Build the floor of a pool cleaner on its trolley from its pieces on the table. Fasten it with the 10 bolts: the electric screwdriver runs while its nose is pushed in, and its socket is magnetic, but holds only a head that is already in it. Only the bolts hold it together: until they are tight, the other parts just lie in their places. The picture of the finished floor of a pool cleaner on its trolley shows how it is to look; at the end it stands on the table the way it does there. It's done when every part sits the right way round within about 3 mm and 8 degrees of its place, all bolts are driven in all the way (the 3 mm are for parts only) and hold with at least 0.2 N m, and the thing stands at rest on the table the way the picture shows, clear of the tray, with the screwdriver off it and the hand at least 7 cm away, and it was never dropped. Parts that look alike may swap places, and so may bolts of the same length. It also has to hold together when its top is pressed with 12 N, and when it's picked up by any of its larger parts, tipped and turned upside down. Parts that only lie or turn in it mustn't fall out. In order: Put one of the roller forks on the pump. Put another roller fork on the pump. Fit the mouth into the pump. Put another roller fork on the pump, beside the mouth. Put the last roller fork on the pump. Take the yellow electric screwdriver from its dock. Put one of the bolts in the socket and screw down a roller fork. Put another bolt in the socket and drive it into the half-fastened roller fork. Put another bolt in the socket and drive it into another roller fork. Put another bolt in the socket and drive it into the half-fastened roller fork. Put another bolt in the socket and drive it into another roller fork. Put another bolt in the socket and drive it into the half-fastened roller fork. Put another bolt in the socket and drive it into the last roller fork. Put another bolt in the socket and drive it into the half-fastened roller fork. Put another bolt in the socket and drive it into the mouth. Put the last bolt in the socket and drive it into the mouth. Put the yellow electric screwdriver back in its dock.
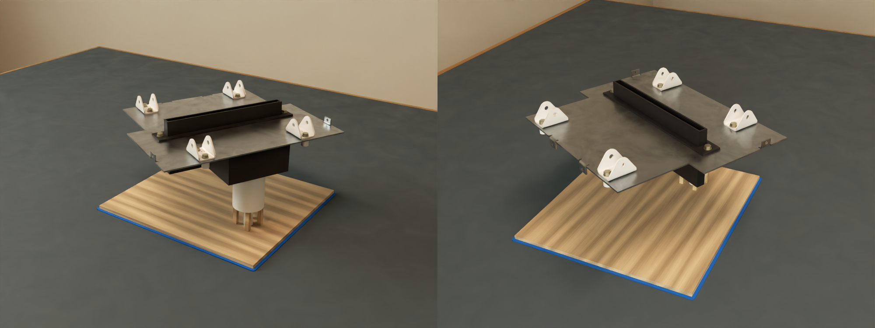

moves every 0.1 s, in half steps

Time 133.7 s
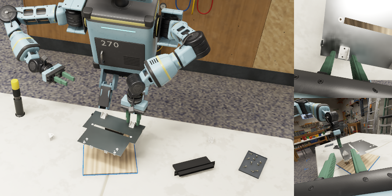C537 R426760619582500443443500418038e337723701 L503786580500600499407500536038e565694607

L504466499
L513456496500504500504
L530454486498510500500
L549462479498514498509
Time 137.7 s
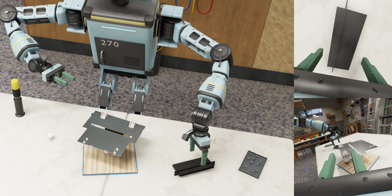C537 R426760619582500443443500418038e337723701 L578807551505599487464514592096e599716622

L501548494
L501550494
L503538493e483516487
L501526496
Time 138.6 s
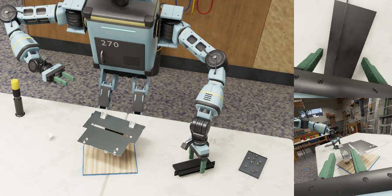C537 R426760619582500443443500418038e337723701 L578818550505599487464514592096e595722619

hold
L500502498498500500482
hold
hold
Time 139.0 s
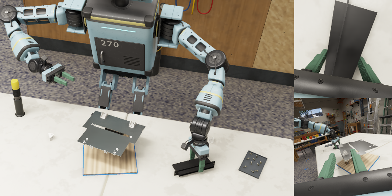C537 R426760619582500443443500418038e337723701 L578818550505599487464514592075e595722619

L502500500500500500492
hold
L500500500500500500492
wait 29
R502500500 L500498500
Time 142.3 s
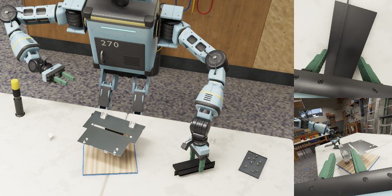C537 R426760619582500443443500418038e337723701 L578818550505599487464514592075e595722619

R512498498506498501500 L500492500
R527494493516496499500 L498482500500502500500
R552490485532496498500 L493468505500510502500
R573488477546494498500 L487452508503520506500
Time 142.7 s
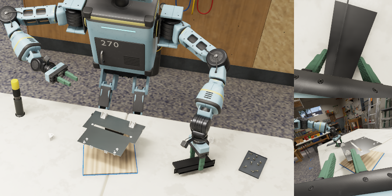C537 R432759617584506445445511417038e337723697 L577815550504599487467514593075e596720620

R585484475555494498500 L478434514504534509500
R587482476559498500497 L465424518504546513500
R588482478559500502507 L455426522503554516500
R590484478560502504500 L446434526501556518500
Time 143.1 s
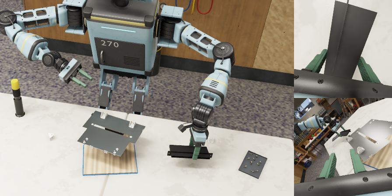C537 R451755611585527455447546428035e342719676 L570799554491599490497510599075e602714625

R593484473560504506500 L437442534499558518500
R595484473562508507495 L428448541498562521500e515486516
R591480476560510508500 L425452544494562521500
R588480478558512508500e584456404 L423454546492562522500
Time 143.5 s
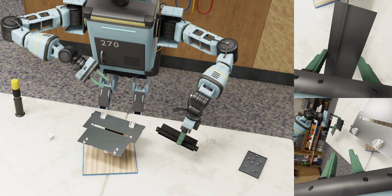C537 R472751606582549469442570459030e356714652 L555787562473596495540516590075e606712629

R586480479555516511500 L421452547490560522500
R586478479553518513500 L421448547486558525500
R582482481549518514500e598460436 L421450549482558526500
R572484485543516513500 L421452549480558526500
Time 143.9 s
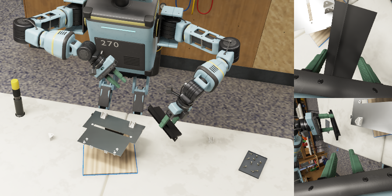C537 R488748602575564481434575493030e377705635 L540778571458591500568531566075e608711632

R549488489528510507500 L423454544480554526500
R525496493515506505500 L424458542478550526500
R508496497 L423456544474550527500
L425456546472548527500e497502496
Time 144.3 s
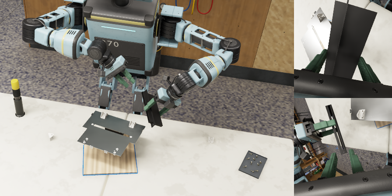C537 R498745600569571489430570512030e386702630 L521767582441581507579556523075e609713632

R500500500 L432458541474544525500
L443462535478536522500
L461472523485524517500
L478484514492514510500
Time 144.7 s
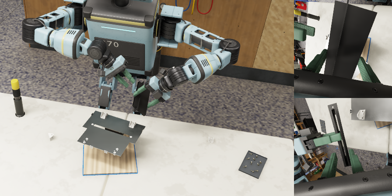C537 R498745600570571488430571511030e386702630 L509759590431572511571570492075e608713631

hold
hold
L500500500
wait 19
R502502500
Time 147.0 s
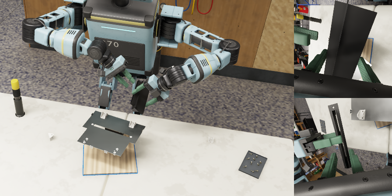C537 R498745600570571488430571511030e386702630 L508758591430571512570571489075e608713631

R510510498
R518518499
R528530497
R533536494500498498500
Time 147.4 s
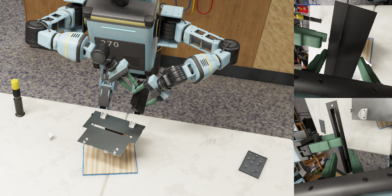C537 R501749599570571488430571511030e390704628 L508758591430571512570571489075e608713630

R528530497e527510489
R518518499
R510508498
hold
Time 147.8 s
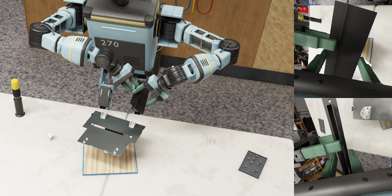C537 R506754599570570489430571510030e394705627 L508758591430571512570571489075e608713631

hold
R500500502500500500484
hold
hold
